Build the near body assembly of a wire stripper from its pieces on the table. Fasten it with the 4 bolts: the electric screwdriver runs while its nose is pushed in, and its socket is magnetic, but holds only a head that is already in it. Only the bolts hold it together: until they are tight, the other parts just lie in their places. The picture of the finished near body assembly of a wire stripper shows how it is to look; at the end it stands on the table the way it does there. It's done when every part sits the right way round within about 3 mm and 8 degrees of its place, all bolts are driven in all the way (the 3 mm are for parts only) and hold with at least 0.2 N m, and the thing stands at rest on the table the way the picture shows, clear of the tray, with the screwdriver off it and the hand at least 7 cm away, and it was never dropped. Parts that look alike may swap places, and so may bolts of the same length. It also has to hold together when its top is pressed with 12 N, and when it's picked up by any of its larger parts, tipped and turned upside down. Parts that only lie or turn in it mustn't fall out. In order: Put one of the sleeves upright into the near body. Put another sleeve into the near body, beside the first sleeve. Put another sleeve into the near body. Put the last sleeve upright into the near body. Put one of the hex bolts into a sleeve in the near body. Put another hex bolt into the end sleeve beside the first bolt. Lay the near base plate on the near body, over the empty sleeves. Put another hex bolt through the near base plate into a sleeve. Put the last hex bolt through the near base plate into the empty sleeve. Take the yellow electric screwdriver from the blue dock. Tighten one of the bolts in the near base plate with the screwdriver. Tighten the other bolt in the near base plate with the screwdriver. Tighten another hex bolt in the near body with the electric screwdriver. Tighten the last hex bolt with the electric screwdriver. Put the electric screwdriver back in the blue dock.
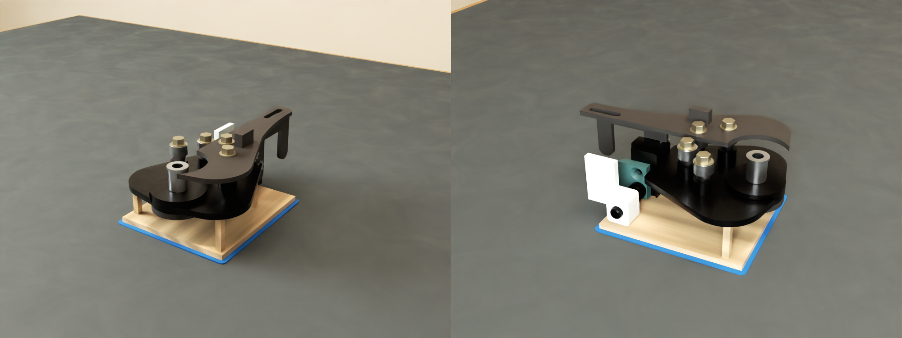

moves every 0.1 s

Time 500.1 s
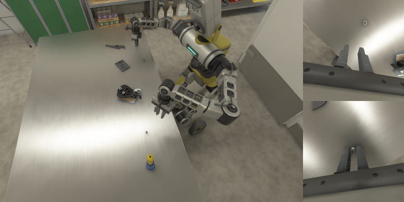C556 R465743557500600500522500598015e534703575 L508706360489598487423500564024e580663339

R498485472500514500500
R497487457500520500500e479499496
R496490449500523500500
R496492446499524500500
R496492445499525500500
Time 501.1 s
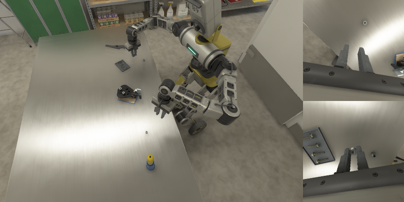C556 R462734511500600501582499558015e507691568 L508706360489598486423500564024e580663339

R497496458499519500500
R496495454499521501500
R496494449500523501500
R497494445500524500500e469513452
R498494444500525500500e470499456
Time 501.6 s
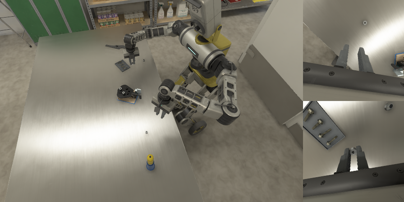C556 R461731488500600501597500525015e491705546 L508706360489598486423500564024e580663339

R497494445499525500500e473493457
R496493445499525500500e477493455
R496493445499525500500e480493453
R496493445499525501500e484492451
R496494445500525501500
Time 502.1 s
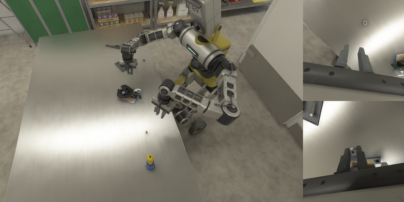C556 R458727456500600501597500475015e479701521 L508706360489598486423500564024e580663339

R497495446500525500500e491488451
R497496446499525500500e492479456
R497495446499525501500e493472458
R496497449499523501500e496472459
R496501453499521500500e500475461
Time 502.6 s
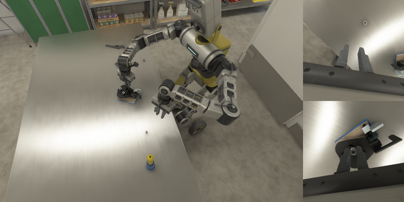C556 R456725428500600501577501436015e476690496 L508706360489598486423500564024e580663339

R497504465499517500500
R498508480499511500500
R499508492499505500500
L500500500
R500501499
hold
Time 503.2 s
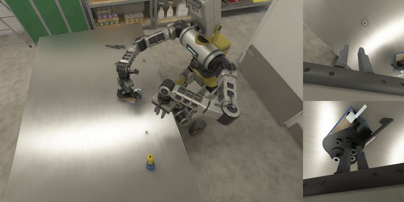C556 R456728420500600500567500426015e477687487 L508706360489598487423500564024e580663339

hold
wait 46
R500501500
R500503500
R500505500
R500506500
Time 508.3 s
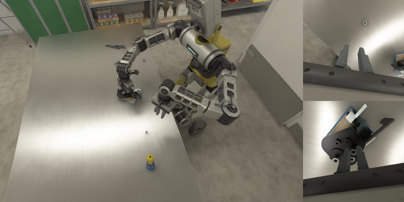C556 R456729420500600500567500426015e477688487 L508706360489598487423500564024e580663339

R499505500
R499504499
R500502499
R501502500
hold
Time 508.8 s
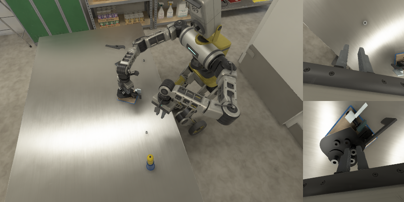C556 R456731419500600500567500426015e477688487 L508706360489598487423500564024e580663339

hold
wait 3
Re498491502
hold
hold
hold
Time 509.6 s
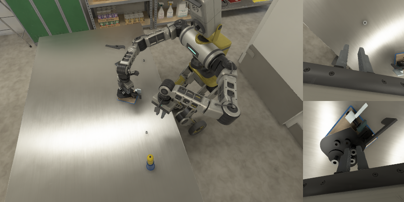C556 R456731420500600500567500426015e477686488 L508706360489598487423500564024e580663339

hold
hold
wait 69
R500500500500500500514 L500500500500500500507
R500500500500500500508 L498503499
L494508497500499500500
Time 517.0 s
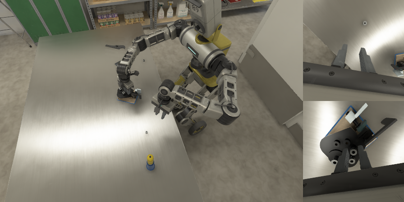C556 R456731420500600500567500426023e477686488 L508707360489598487423500564031e580663339

L487518494499497500500
L479529491498496501500
L473537488497495502500
L471541487497495502500
R500496500 L472542488497495503500
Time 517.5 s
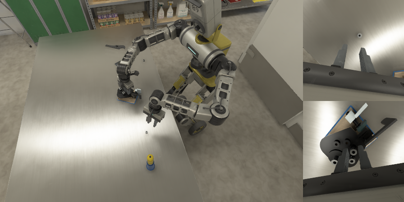C556 R456731420500600500567500426023e477686488 L497722355488598482419501558031e572669341

R500490500 L475542490497495503500
R500483509 L482535492498495502500
R498478522 L490525496498497501500
R495479537e489487536 L496513499
R494482547e489482548 Le500499500
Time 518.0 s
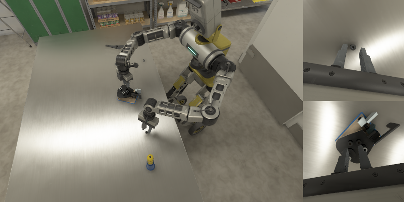C556 R454722431500600500567500426023e474682496 L489738352487597478415501553031e565676344

R495485553e493484553 L500501499
R496487554
R496489554
R495490554
R494490555
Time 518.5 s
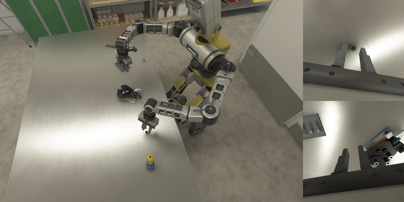C556 R452715459500600500567500426023e474677523 L489738351487597478415501553031e565675344

R495490555
R495490554
R495490553
R494490554
R495491555
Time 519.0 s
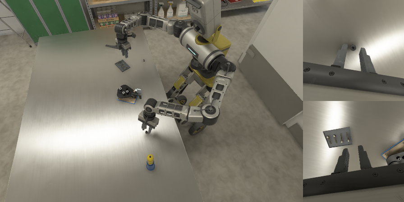C556 R450710485500600500567500426023e482675546 L489738351487597478415501553031e565675344

R495492553
R496492549
R496493539
R497495526
R498498514 L500500500
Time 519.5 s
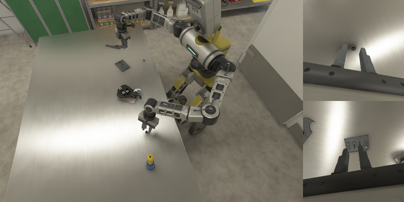C556 R447706508500600500567500426023e492673560 L489738351487597478415501553031e565675344

hold
R500500501
hold
hold
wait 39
L500505500
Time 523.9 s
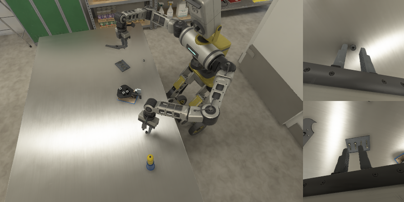C556 R447706509500600500567500426023e493673561 L489738351487597478415501553031e565675344

L500511500
L500513500500500501500
L500511500
L500508500
L500506500500499500470
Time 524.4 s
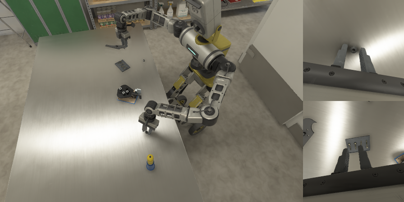C556 R447706509500600500567500426023e493673561 L489744351486597478415500553031e565678345

hold
L500501500500500500500
hold
hold
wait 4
Le501506500
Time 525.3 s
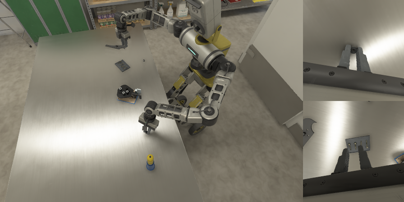C556 R447706509500600500567500426023e493673561 L489744351486597478415500553016e565678345

Re501496501
hold
hold
hold
hold
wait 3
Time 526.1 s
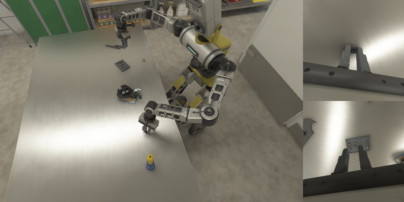C556 R447706509500600500567500426023e493672561 L489744351486596478415500553016e565679345

L500497500
L500490500
L497480507
L492472518500499500500
R500500500 L486471530
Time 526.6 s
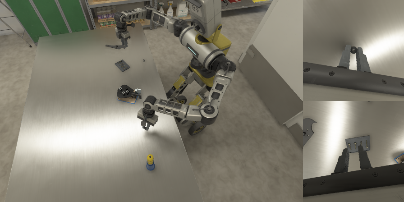C556 R447706509500600500567500426023e493672561 L487735356486597478415500552016e563676345

L483476539500499500500
L481482545500499500500
L479485547500499500500
L479488548500499500500
L479489548500499500500
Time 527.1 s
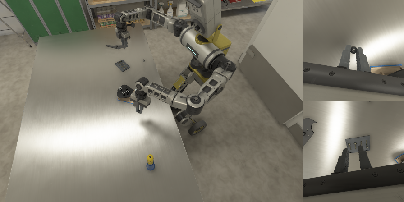C556 R447706509500600500567500426023e493672561 L476727381487597477414500550016e548672356

L479490548500499500500
L479490548500499500500
L479491548500499500500
L479492548501499500500
L479495549501499500500
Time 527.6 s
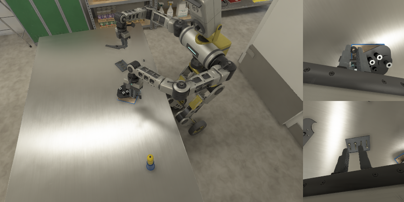C556 R447706509500600500567500426023e493672561 L465722406488597478413500548016e533669376

L479498549500499501500
L481505544
L484513535500499501500
L490518522
L496517510
